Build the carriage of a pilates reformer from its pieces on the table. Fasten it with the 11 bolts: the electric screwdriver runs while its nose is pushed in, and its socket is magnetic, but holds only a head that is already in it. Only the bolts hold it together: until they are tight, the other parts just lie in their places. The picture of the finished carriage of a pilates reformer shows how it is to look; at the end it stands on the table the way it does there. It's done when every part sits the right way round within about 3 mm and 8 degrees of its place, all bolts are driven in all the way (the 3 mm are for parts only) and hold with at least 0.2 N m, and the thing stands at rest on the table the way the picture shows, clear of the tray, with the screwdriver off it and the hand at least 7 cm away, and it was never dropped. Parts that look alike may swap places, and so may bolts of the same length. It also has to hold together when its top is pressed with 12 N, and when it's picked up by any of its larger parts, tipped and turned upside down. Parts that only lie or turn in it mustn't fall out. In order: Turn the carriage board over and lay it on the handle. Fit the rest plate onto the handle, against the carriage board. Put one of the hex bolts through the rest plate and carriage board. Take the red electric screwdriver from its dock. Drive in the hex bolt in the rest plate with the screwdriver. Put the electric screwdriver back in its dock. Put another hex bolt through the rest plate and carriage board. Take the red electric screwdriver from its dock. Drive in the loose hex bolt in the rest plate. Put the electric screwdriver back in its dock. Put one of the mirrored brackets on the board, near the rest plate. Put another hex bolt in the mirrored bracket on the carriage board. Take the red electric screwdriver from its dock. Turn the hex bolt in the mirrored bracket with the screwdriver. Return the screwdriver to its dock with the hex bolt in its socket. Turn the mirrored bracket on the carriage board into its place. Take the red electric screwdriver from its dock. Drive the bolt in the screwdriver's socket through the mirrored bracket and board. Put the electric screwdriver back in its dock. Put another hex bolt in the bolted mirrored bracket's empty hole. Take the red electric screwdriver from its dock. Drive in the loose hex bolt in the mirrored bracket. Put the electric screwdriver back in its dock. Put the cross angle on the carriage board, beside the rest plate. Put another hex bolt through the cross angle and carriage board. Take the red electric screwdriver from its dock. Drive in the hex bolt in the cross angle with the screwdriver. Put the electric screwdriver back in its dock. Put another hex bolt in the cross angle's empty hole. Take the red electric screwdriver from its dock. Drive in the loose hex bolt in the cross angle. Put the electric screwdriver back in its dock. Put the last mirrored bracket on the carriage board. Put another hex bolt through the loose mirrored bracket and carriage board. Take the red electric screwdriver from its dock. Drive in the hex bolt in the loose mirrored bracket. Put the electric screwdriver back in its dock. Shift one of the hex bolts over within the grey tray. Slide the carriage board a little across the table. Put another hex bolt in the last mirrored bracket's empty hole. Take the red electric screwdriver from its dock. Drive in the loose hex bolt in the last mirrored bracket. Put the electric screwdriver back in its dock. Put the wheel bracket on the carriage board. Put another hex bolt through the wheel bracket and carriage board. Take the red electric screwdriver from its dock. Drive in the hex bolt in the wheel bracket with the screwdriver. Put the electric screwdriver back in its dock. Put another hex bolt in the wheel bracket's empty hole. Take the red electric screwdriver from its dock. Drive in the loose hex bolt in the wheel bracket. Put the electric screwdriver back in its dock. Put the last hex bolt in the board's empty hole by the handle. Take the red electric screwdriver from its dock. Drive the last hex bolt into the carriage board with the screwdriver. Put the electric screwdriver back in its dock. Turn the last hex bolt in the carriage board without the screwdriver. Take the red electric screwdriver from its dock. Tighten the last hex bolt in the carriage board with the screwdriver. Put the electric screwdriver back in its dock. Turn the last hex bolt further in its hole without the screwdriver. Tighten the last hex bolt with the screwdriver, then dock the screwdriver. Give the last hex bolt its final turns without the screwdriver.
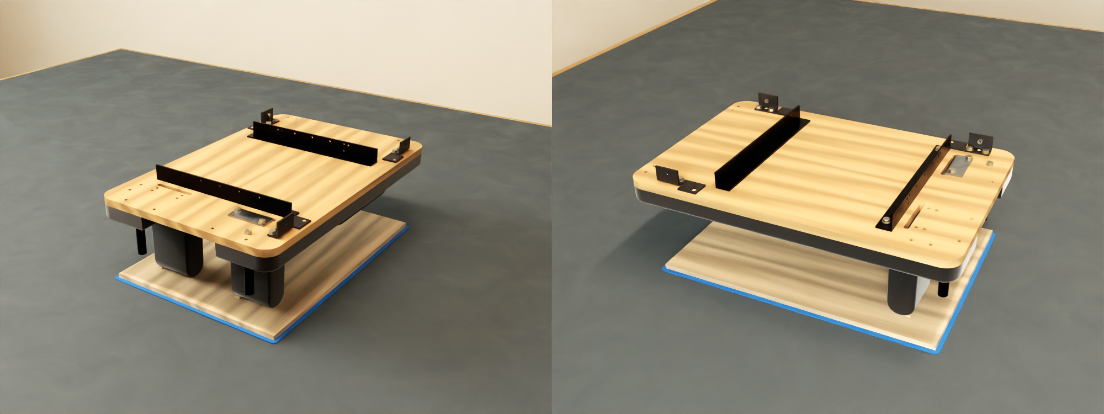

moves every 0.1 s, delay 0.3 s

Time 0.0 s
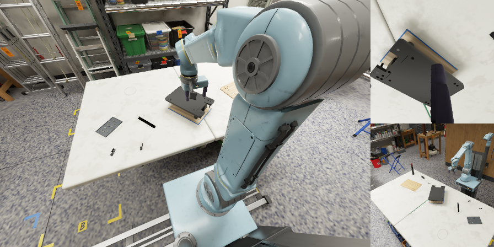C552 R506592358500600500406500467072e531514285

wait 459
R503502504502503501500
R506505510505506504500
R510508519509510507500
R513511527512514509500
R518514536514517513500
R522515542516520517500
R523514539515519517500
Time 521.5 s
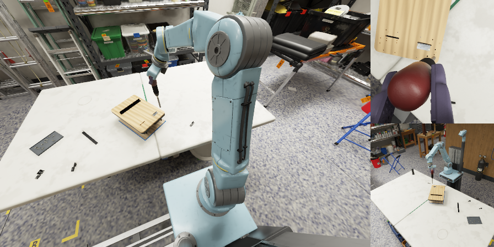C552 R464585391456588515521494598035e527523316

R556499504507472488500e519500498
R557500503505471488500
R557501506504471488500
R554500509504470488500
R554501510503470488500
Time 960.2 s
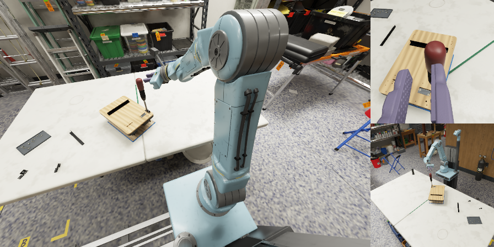C552 R457581385408528528527492596023e526520309

R501555501
R503553503
R499546504
R494537503
R487523503
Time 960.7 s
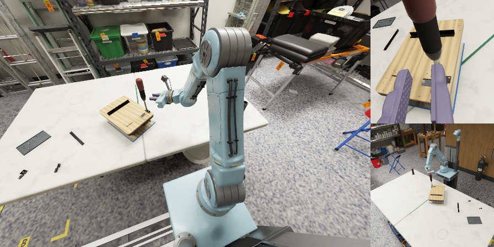C552 R457610385406519529531505595023e525532331

R482511505
R482504505
R487502503
R493501502
R496500501
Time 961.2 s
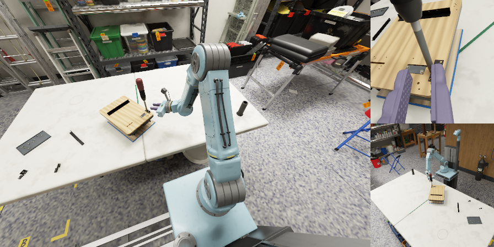C552 R453627387406519529531505595023e520544344

R497500500
hold
hold
hold
hold
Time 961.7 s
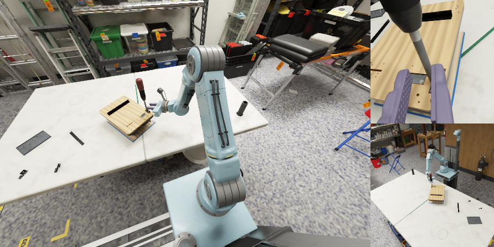C552 R448628389406519529531505595023e517545345

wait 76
R497501502
R493502503
R490503503
R489502503
R490501504
R491501503
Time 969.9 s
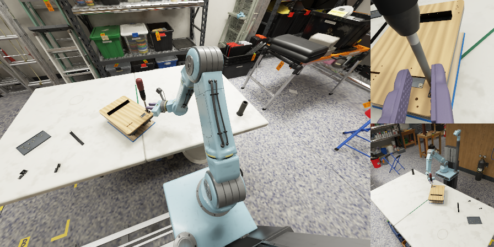C552 R446629389406520529531505595023e516546345

R493500502
R495500501
R497500501
R498500501
hold
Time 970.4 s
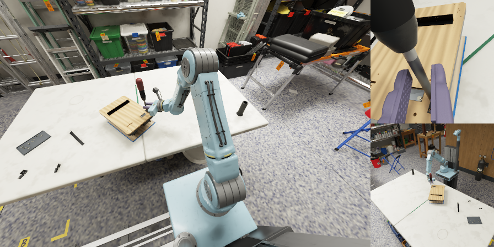C552 R442629391406520529531505595023e513547346

hold
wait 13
R498501498
R498501496
R498500496
R499500498
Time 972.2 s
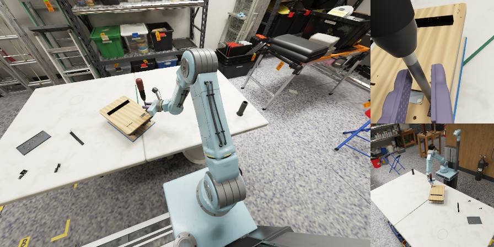C552 R441629391406520529531505595023e513547346

hold
hold
R500500500500500500478
hold
hold
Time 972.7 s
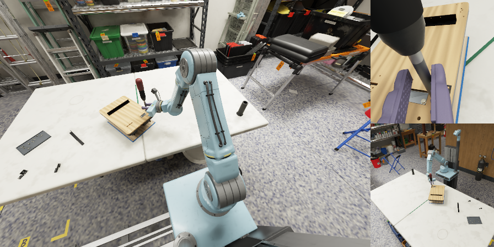C552 R440629390406520529531505595023e512547346

hold
hold
R500500501500500500500
hold
hold
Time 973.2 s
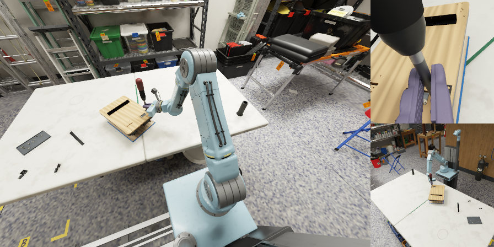C552 R440629390406520529531506595009e512547346

hold
hold
hold
hold
hold
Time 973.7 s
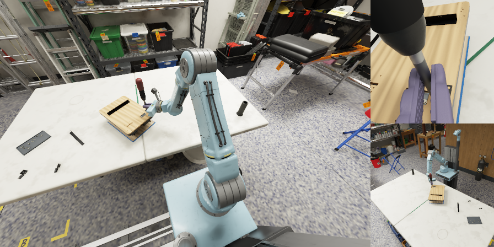C552 R440629390406520529530506595009e512547346

hold
hold
hold
hold
hold
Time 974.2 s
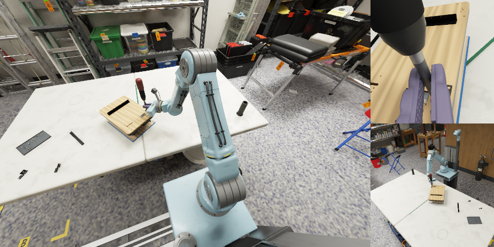C552 R440629390406519529530506595009e512547346

hold
hold
hold
hold
hold
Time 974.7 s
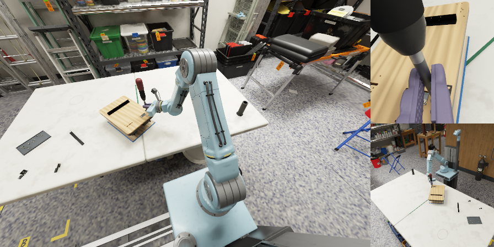C552 R440629390406520529531506595009e512547346

hold
hold
hold
hold
hold
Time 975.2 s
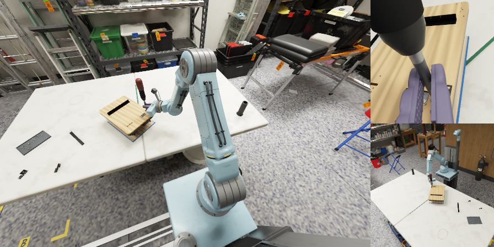C552 R440629390406520529531506595009e512547346

hold
hold
R500500500500499500500
R501500500500498500500
R501500500500496500500
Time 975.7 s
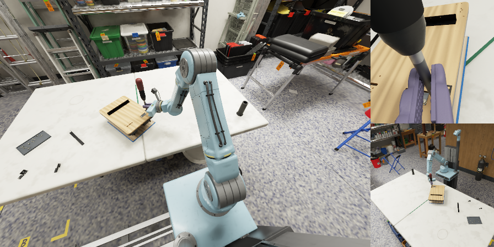C552 R440629390406520529531506595009e512547346

R500500500500495500500
R500500500500496500500
R500499500500498500500
R500499500500499500500
hold
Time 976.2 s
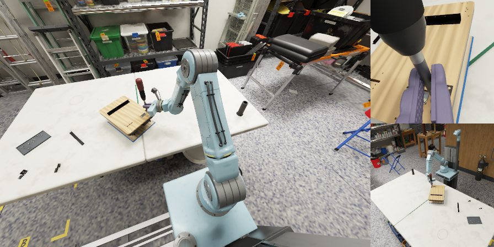C552 R440629390405519523525506597009e513548347

hold
hold
hold
hold
hold
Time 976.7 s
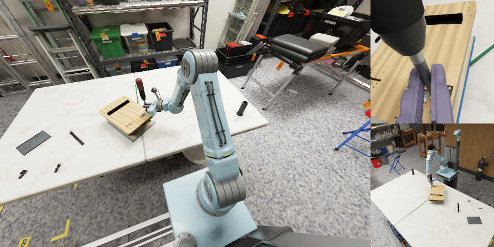C552 R440629390405520522524506597009e513548347

hold
hold
hold
R500500500500497500500
R500500500500494500500
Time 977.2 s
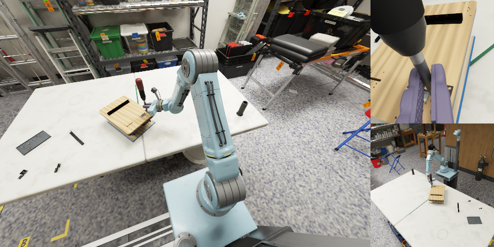C552 R440629390405520522524506597009e513548347

R500500500500493500500
R500500499500494500500
R500500500500496500500
hold
hold
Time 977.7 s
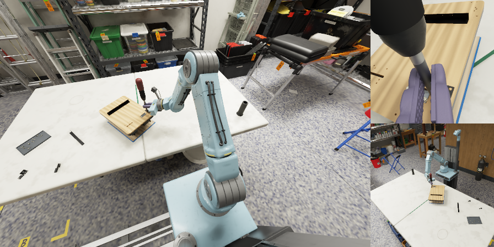C552 R440629390403520514516506599009e515549348

hold
R500500500
hold
hold
R500500500500500500500
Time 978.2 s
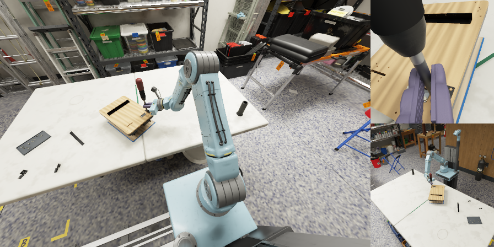C552 R440629390403519512513506599009e515550349

hold
hold
R500500500500498500500
R500500499500493500500
R499501499500490500500
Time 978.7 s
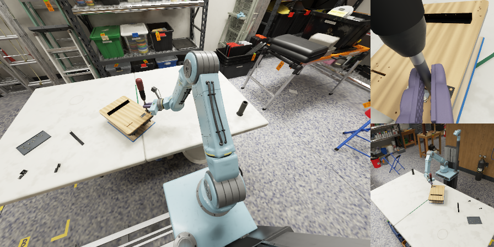C552 R440629390403519512513506599009e515550349

R499501499500489500500
R499501499500491500500
R499500499500495500500
R499500500
hold
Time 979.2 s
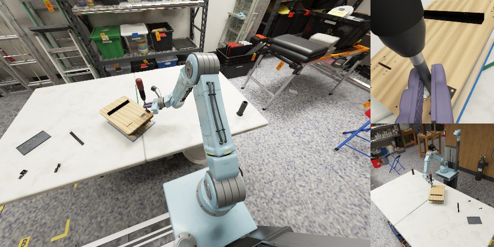C552 R439629389402519498499506600009e516553351

hold
hold
hold
hold
hold
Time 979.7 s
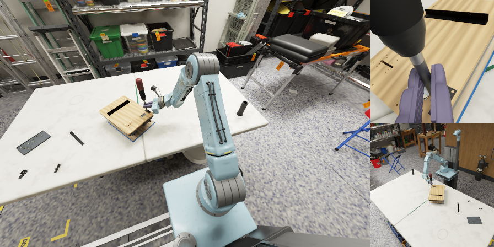C552 R439629389402519495496506600009e516554352

hold
hold
hold
hold
hold
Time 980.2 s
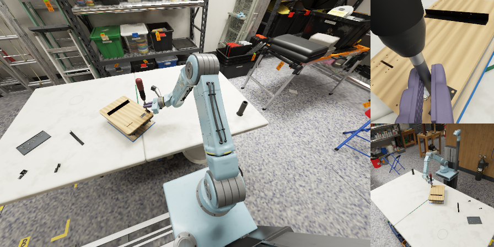C552 R439629389402519495496506600009e516554352

hold
hold
hold
hold
hold
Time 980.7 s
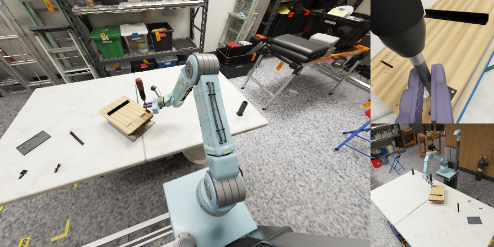C552 R439629389402519495496505600009e516554352

hold
hold
hold
hold
hold
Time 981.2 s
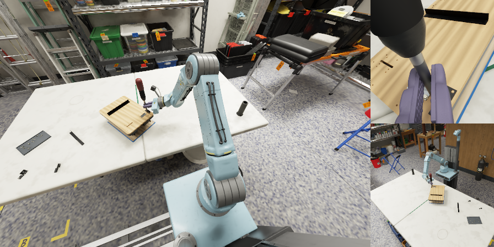C552 R439629389402520495496506600009e516554352

hold
hold
hold
hold
hold
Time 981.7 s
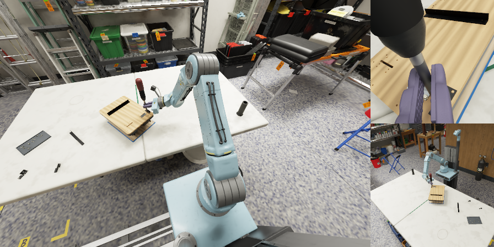C552 R439629389402519495496505600009e516553352

hold
hold
hold
hold
hold
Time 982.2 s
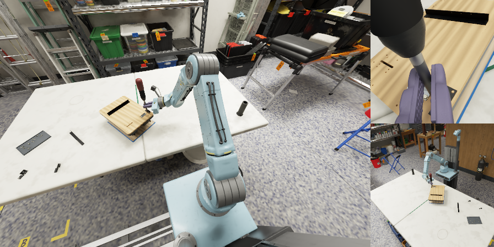C552 R439629389402519495496506600009e516554352

hold
hold
hold
hold
hold
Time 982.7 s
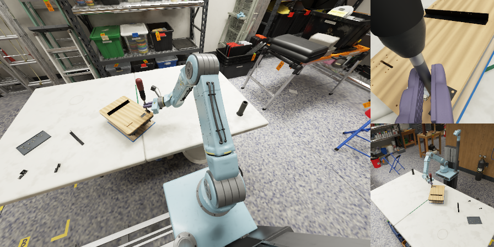C552 R439629389402519495496506600009e516554352

hold
hold
hold
hold
hold
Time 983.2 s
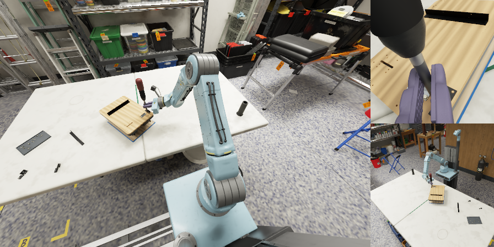C552 R439629389402519495496505600009e516554352

hold
R499500500500498499500
R499500499500495500500
R499500499500492500500
R499500499500490500500
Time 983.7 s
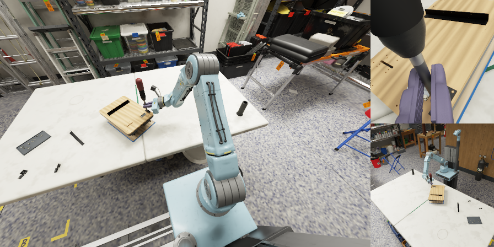C552 R439629389402519495496505600009e516554352

R499500499500491501500
R499500499500491501500
R499500499500492500500
hold
hold
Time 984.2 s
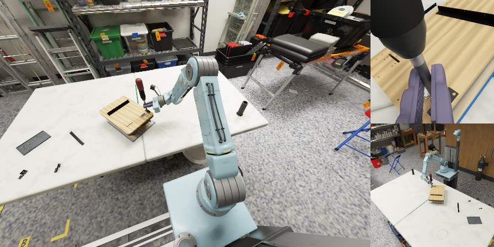C552 R439629389404519480481505598009e517557355

hold
R499500500499500500500
hold
hold
hold
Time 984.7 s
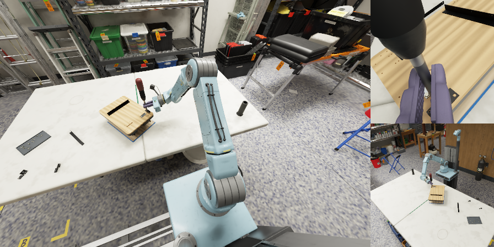C552 R439629388405518475475505597009e517559356

hold
hold
hold
hold
hold
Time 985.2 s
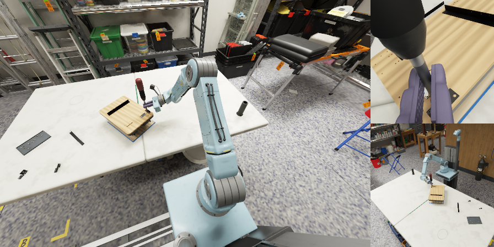C552 R439629388405518475475505597009e517559356

hold
hold
hold
hold
hold
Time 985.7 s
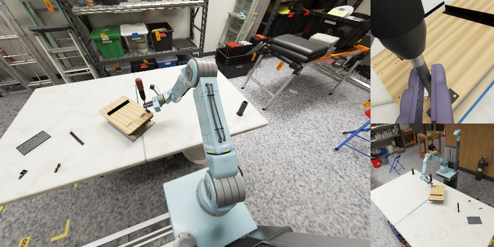C552 R439629388405518475475505597009e517559356

hold
R500500499500497500500
R500500498500493500500
R500500498500491500500
R500500498500491500500
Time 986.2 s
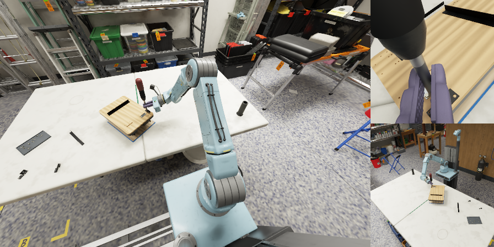C552 R439629388405518474475505597009e517559356

R500499498500491501500
R500500498499491501500
R500500499499494500500
R500500499500497500500
hold
